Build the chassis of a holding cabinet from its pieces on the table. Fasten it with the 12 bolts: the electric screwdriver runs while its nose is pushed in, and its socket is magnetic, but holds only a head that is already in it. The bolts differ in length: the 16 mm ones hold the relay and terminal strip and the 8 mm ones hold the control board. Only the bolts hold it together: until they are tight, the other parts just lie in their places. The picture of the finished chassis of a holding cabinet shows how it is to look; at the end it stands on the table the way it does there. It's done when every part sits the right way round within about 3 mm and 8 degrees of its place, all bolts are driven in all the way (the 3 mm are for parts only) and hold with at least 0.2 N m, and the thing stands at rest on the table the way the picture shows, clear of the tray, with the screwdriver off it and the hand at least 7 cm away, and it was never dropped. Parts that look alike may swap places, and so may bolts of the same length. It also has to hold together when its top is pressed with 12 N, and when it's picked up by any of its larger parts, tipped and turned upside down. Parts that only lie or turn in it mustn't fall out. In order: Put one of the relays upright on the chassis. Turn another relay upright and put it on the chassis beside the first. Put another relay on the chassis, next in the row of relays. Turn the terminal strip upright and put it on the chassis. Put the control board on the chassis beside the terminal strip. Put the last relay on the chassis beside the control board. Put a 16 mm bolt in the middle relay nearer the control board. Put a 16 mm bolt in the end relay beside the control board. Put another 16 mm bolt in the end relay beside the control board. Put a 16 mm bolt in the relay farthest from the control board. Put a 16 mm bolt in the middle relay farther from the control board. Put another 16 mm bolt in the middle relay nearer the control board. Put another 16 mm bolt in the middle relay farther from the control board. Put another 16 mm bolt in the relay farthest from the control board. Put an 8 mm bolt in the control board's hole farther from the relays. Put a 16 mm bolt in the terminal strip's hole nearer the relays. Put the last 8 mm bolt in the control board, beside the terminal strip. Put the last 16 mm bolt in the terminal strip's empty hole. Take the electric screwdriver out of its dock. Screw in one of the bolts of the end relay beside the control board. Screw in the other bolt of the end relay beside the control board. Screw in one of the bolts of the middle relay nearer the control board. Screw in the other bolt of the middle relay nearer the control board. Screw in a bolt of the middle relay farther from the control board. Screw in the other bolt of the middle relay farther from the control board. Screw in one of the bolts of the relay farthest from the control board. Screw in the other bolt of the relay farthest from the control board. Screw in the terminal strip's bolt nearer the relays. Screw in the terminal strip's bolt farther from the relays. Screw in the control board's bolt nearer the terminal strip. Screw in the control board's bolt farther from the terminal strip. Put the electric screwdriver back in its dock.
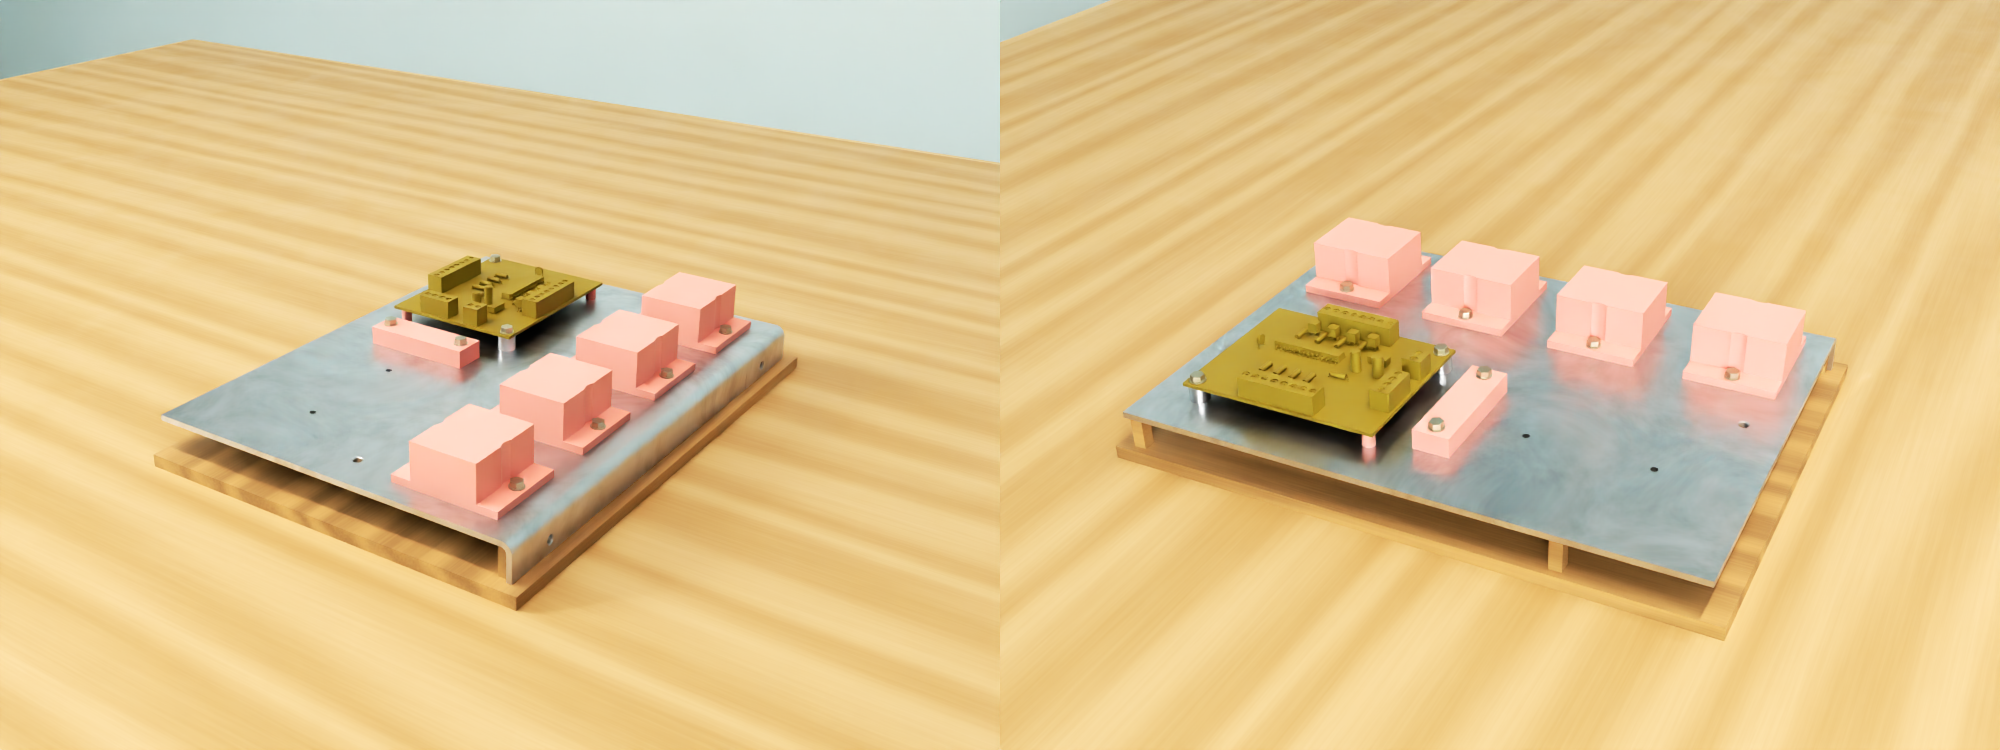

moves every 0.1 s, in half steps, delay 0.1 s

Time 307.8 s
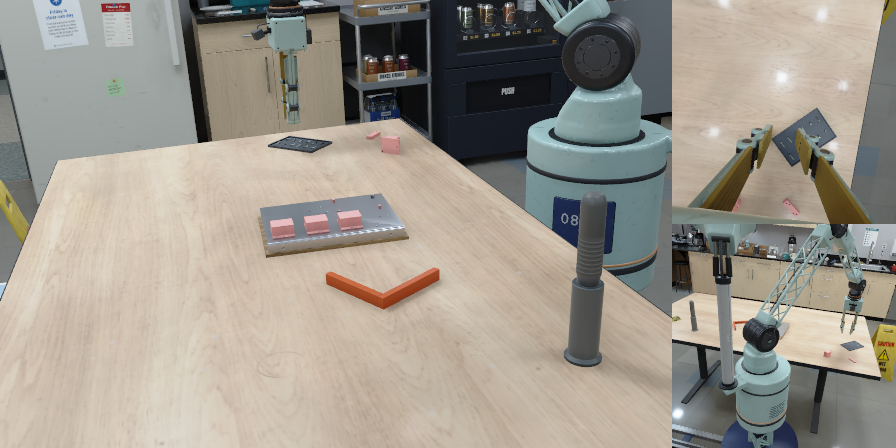C522 R465611715498600499477500597049e542442678

R525490516495468516503
R527490517492466516500
R525494516490464515504
R527494517490464515500
R524492518489466514503
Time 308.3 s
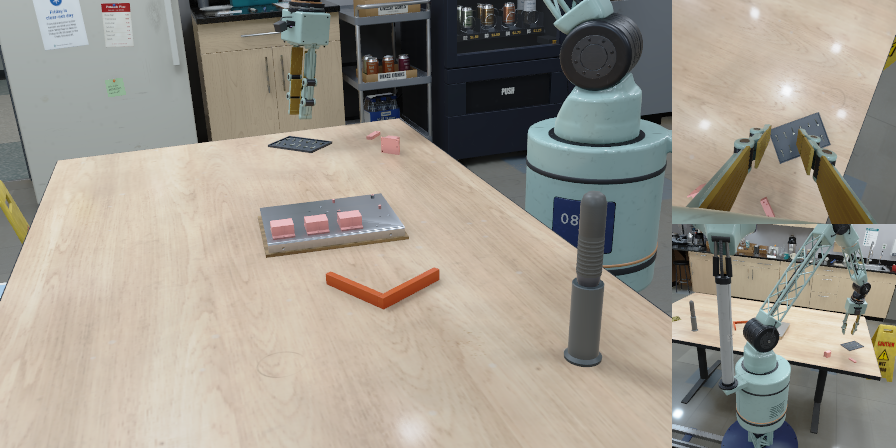C522 R471609719486599492451500587051e551438683

R524494518487466513500
R524496518487464513500
R526498519487464513500
R526498519485466512505
R523500519484466511500
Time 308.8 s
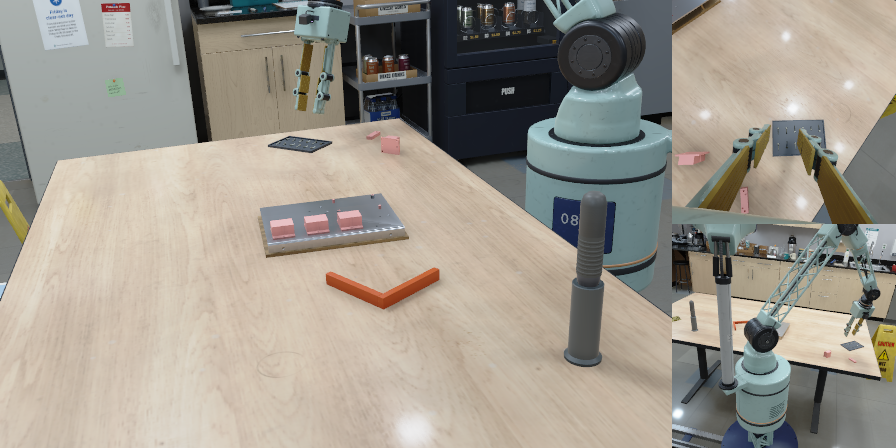C522 R478607724479595476424499565059e557439696

R523502519482464510500
R524502518483464508500
R523504519483464508504
R524504518482466505500
R522506518481466504503
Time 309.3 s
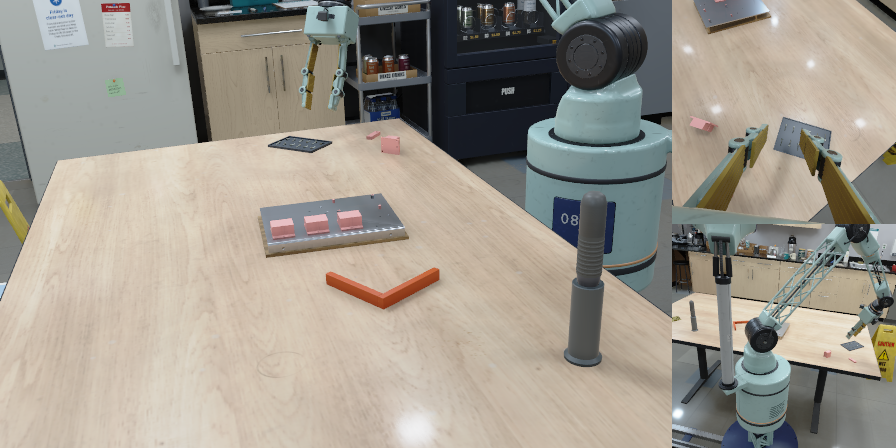C522 R484607728481589459409499541063e557445707

R521506516481464504500
R520508517482464503500
R522510518482464503500
R520510517481464500503
R521512516479464499500
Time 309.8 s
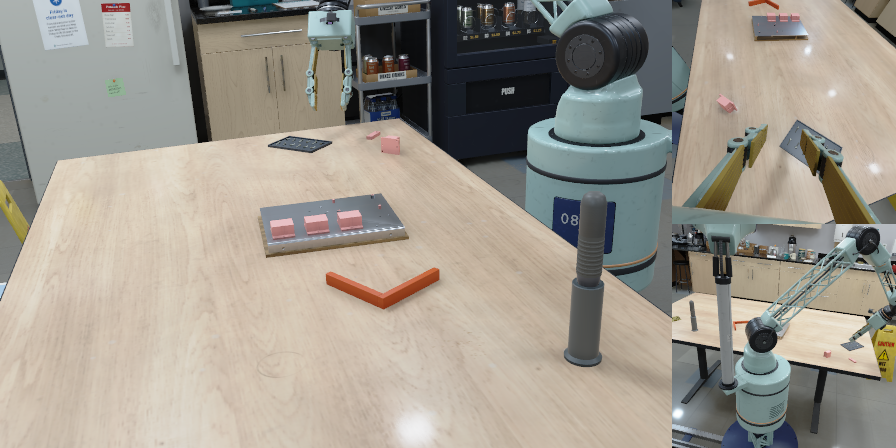C522 R489609733493581442401500511066e552457720

R519514515481464497500
R521514516481466497500
R519514515482466495500
R519516515483464494500
R518520513483462494506
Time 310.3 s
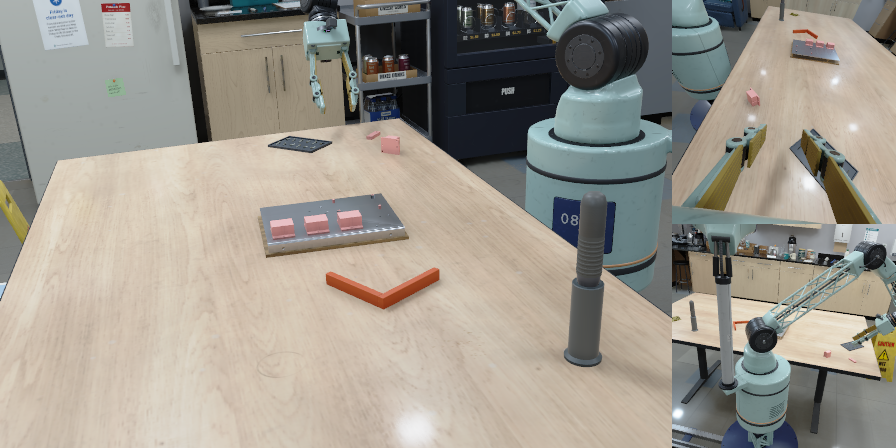C522 R494611737513571431402499480069e543474730

R518520513482462491500
R518520513483464489500
R519520512483464489496
R519520512484462488500
R520522510485462486500
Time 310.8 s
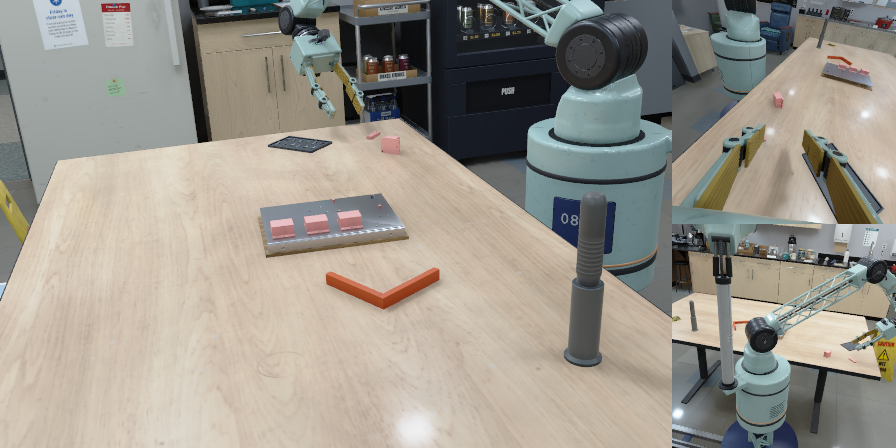C522 R499616740539560430413499451075e531492735

R519524512487462487500
R520524510487462487500
R518522509488462485500
R518522509490462482500
R518524509492462483500
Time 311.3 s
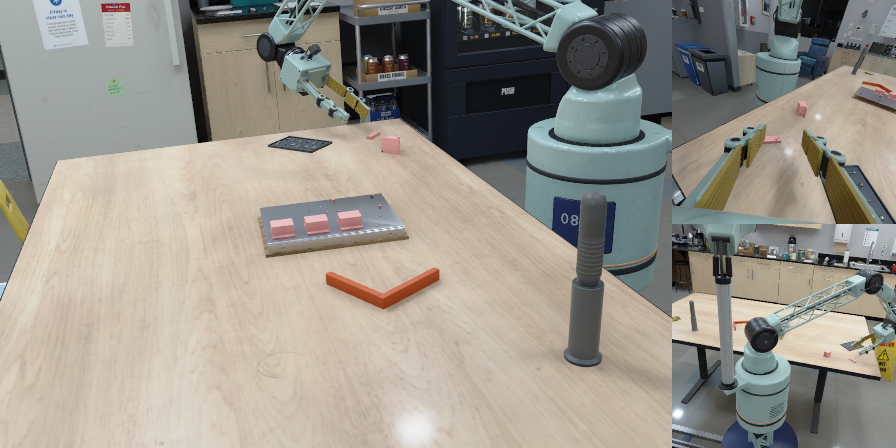C522 R504621743565547439432499427071e519509734

R515530507492468486500
R511534505496474488500
R508534503498484492500
R503526499
hold
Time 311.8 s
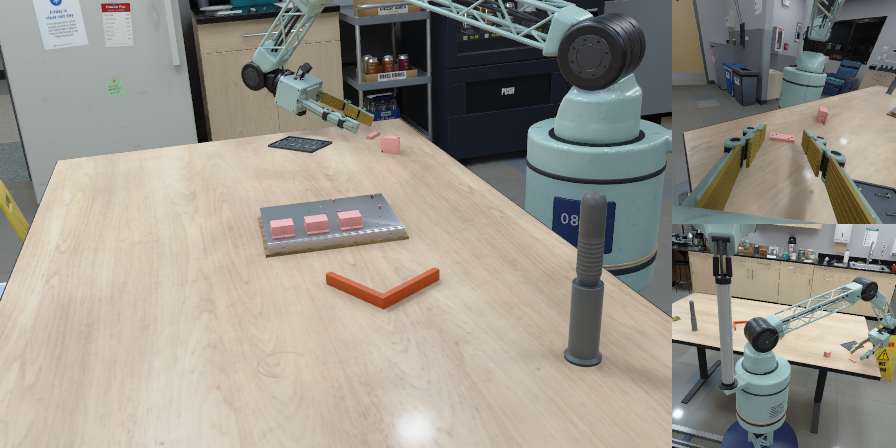C522 R508628745581536454451500413071e510522729

hold
R500500500
hold
hold
hold
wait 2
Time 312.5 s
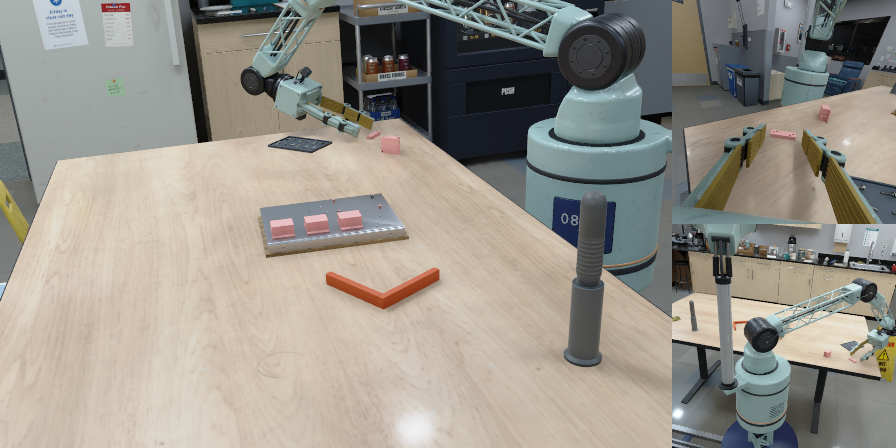C522 R508630745582536455452500413072e509523729

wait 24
R500500500500500500503
R504502498500500500503
R510502495500500500495
R518504490
R522506488499500497500
R518506490
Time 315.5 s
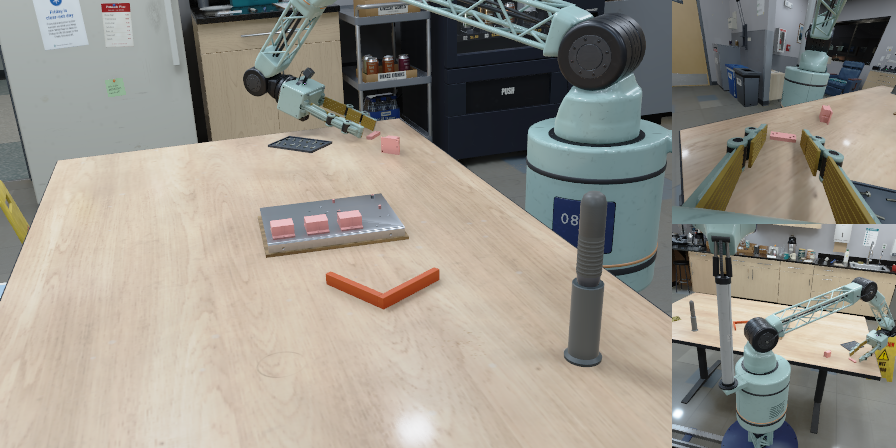C522 R511631743582535455452500412067e509522729

R511504493500500500500
hold
R503500499
hold
R500500500500500500460
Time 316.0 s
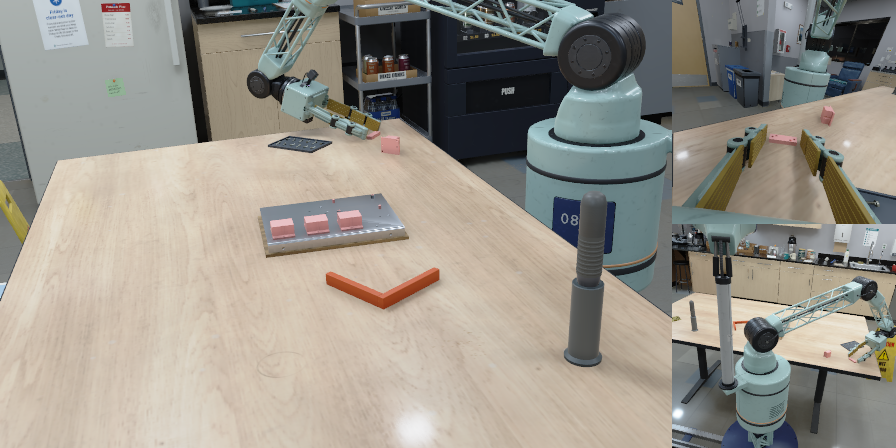C522 R513631742582535455452500412066e510521729

R498500499500500500460
R500500500500500500460
R500500500500500500460
R500500500500500500490
R500500500500500500490
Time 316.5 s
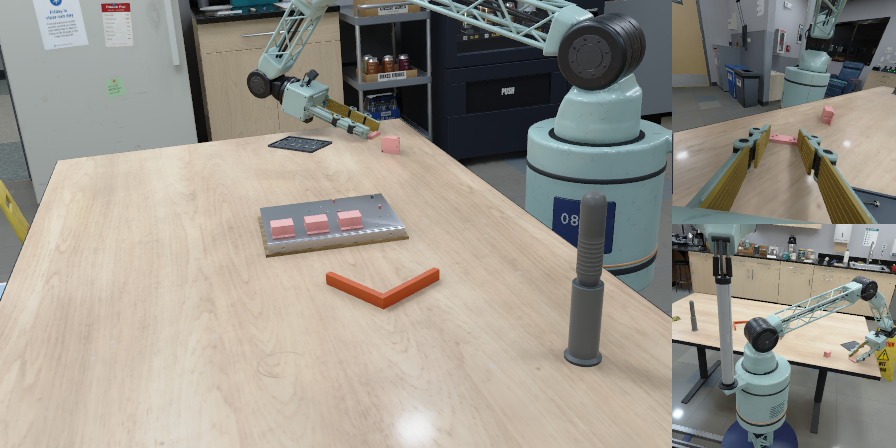C522 R513631742582535455452500413053e510521729

R500500500500500500490
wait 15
R500498500
R500488500
R500480500502502501500
R500474500505506508500
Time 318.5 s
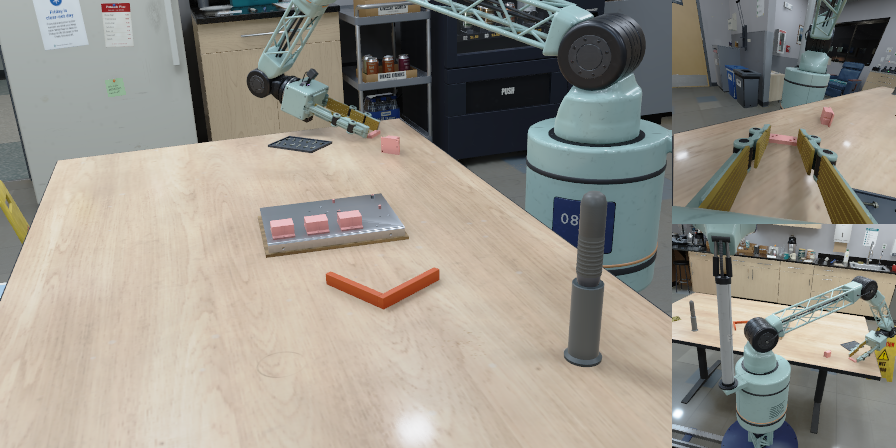C522 R513630742582535455452500413053e510520729

R503476499509514515500
R504482500514520523500
R504490500516524527500
R504496500520526529500
R504496500522526528500
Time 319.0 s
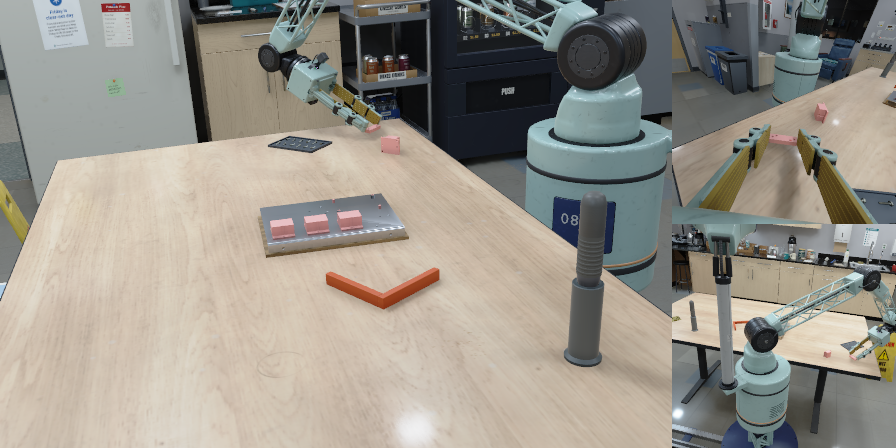C522 R513626742569551449440501420053e518505730

R504494500523526527500
R503494499524526525500
R504494498524526525500
R504494498527526524500
R505494496528526523500
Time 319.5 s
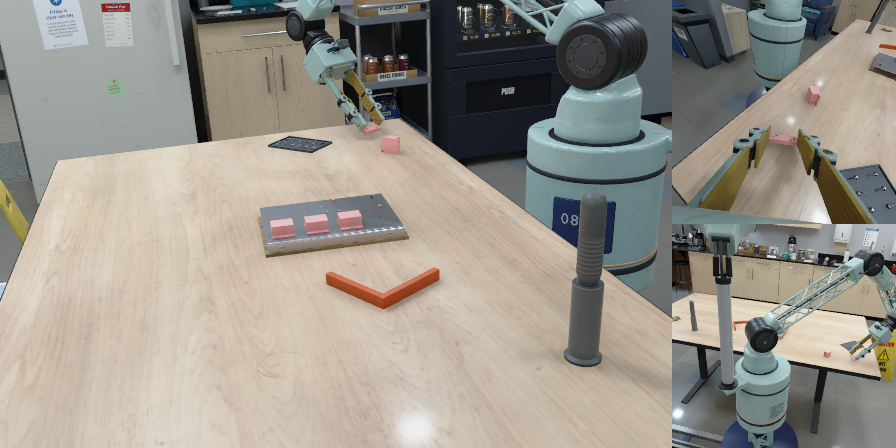C522 R514625742545573448423501436053e534482729

R505494496529524521500
R505496496528524520500
R503496495529524518500
R503496495530524516500
R503494495532524513500
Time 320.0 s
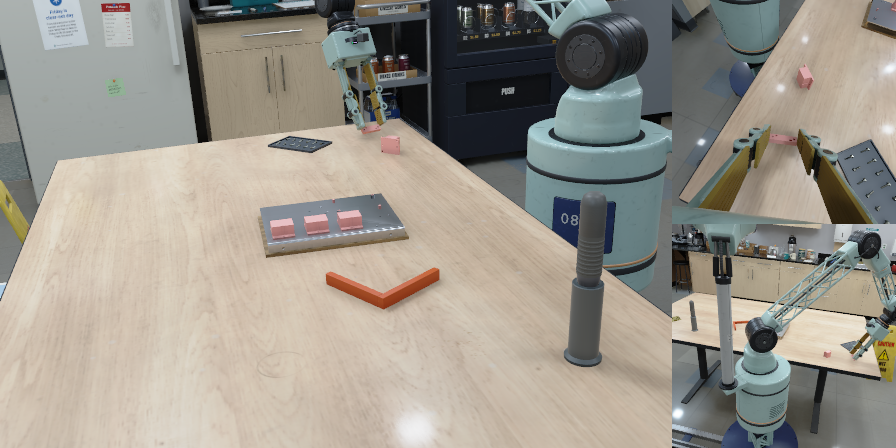C522 R515625741521589460411501455053e549460721

R503496495533524511500
R503498492533524511500
R503498492531524510500
R503496492532524509500
R503498492532524506500
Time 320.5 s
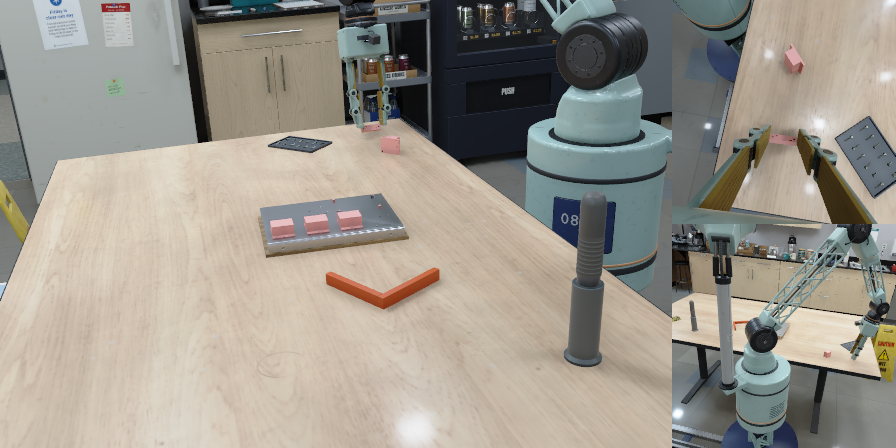C522 R516624739505598483403500476053e559444708

R503500492533524504500
R500500493529522502500
R500500493526518500500
R500500493524516499500
R500500493520516498500
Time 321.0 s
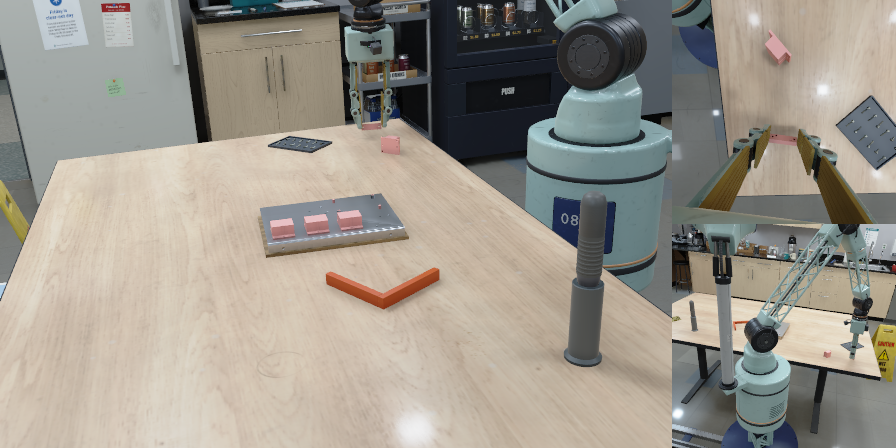C522 R516624738500600508400500495053e561436695

R499500494520514498500
R500500496518514497500
R499502497518514497500
R500502496518514497500
R499502497518514497500
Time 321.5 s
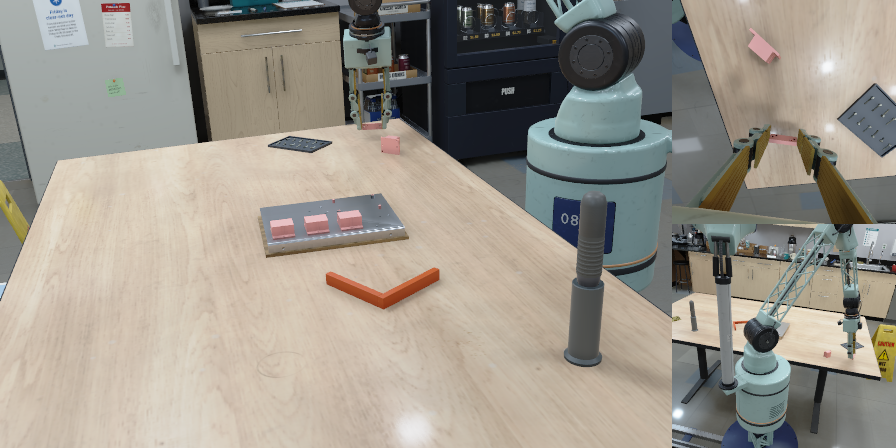C522 R516624736502597523400501508053e557435687

R498508496517512499500
R497520498514510497500
R499528497508506498500
R500524500
R501514498
